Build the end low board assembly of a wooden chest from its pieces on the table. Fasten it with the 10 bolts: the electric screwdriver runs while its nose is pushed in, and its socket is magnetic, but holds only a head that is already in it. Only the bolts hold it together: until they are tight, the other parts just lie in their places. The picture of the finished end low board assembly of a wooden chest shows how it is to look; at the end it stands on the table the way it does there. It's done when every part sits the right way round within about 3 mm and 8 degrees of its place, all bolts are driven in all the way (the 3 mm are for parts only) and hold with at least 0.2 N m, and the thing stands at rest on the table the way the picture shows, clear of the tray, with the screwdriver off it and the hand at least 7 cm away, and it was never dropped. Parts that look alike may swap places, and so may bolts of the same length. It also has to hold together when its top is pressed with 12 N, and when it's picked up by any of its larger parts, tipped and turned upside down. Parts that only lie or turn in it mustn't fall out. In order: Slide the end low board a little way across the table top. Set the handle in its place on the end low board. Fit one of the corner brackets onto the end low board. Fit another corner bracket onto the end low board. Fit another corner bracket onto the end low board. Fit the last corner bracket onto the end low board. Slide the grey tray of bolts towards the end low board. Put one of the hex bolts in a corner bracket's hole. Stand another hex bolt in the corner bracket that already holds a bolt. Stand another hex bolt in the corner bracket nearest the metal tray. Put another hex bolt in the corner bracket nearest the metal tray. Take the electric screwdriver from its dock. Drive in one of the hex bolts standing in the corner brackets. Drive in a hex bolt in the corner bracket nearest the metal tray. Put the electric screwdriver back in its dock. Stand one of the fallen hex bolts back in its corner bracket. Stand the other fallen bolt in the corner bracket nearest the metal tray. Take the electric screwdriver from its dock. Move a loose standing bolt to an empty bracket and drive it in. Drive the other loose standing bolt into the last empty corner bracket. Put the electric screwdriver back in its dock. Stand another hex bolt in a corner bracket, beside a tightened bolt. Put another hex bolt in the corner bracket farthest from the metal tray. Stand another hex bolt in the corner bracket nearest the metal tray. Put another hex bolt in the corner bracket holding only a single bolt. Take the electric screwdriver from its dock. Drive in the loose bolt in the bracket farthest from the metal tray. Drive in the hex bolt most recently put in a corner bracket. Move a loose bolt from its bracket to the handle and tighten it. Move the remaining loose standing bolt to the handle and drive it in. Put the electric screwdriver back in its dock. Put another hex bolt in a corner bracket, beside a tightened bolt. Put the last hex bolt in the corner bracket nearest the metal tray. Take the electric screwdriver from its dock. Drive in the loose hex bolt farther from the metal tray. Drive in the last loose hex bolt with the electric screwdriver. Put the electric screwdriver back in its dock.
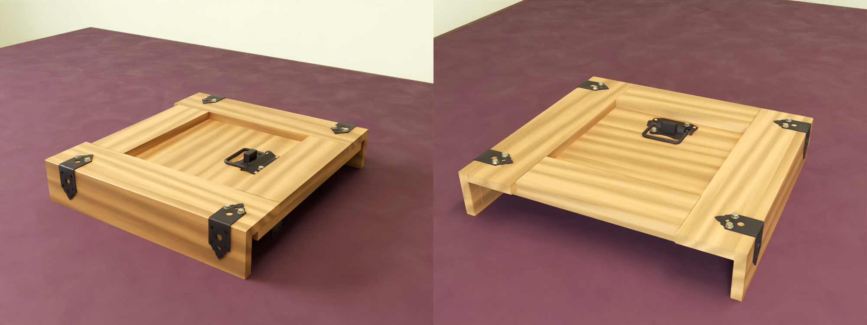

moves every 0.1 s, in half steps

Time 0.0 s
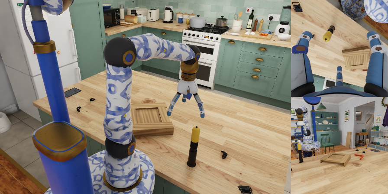C530 R541632453501600500417501556142t500418647i571541647m429541647e482549402

hold
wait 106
R501502510
R504504534499500499500
R506512568496500496500
R500522603496500493500
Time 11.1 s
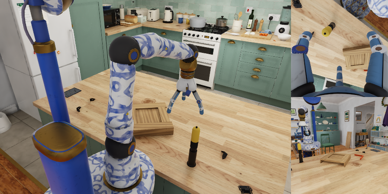C530 R542634460502600498417503556142t500418647i571541647m429541647e485550407

R489534638496500493500
R471548666499498493500
R448566685
R421582691503498497500
R395594684506498500500
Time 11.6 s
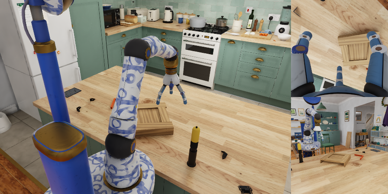C530 R532648503507600495417508555142t500418647i571541647m429541647e493559437

R375600668507498502500
R367600642507500505500
R371594614507502507500
R391578582507502507500
R417556552505502506500e486540538
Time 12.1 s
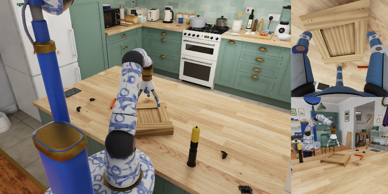C530 R498675539502600498417503556142t500418647i571541647m429541647e488578463

R449532528
R480512511
hold
hold
R501500501501500501500
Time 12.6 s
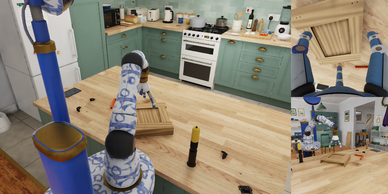C530 R493677542501600500417501556142t500418647i571541647m429541647e487581465

hold
hold
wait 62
Rt500502500i499499500m501499500
R499504501500492500500t500503501i498499501m502499501
R497510506500482500500t500512504i485491505m515491505
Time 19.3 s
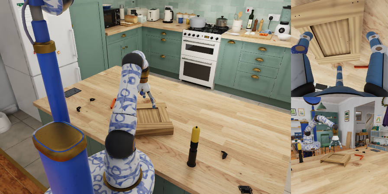C530 R493678542501600500415501553142t500420647i569540647m431540647e487582466

R497514511500474500500t500522505i470483506m530483506
R497516514500468500500t500530504i460477503m540477503
R497518514500466500500t500527501i464479498m536479498
R498520515501466501500t500522497i472484493m528484493
R498518515501466501500t500488496i513508495m487508495
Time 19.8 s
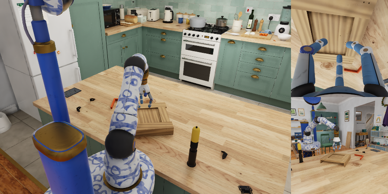C530 R492683545500600500403500525046t500458650i522513648m478513648e489586469

R499518514500466500500t500497495i516509497m484510497
R497516514501466499500t500494497i520511499m481511499
R497518514501466501500t500495498i503502499m497501499
R497520517500466500500t500498499
R498526518500470497500t500505500
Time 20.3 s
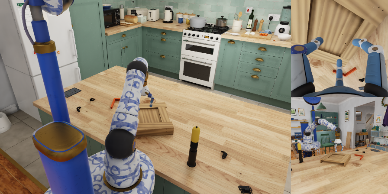C530 R491688548501600500400501494080t500446647i539523647m461522647e491593473

R492536527502480493500t500509500
R489548535503492489500t500503500i495497499m505498499
R490548534502500487500t500511498i483490496m517491496
R493540522t500521495i473484490m527485490
R497534511502500496500t500502500i504502501m496502501
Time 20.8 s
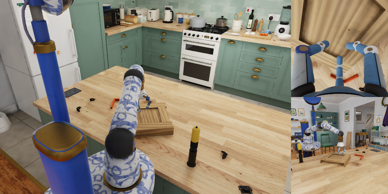C530 R490700555508600500401508488038t500466644i520512642m480512642e487605479

R497530503
R497522500m482510505
R497516500
R497514500
R497512500
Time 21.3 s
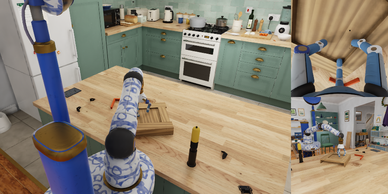C530 R489705555509600501401509488070t500456646i537521647m463521647e486609480

Ri501501500
Rm499501500
hold
Ri502502500
Rm499502500
hold
R500504500m498502500
R497504500m498502501
R492504500i502502501
R486504497
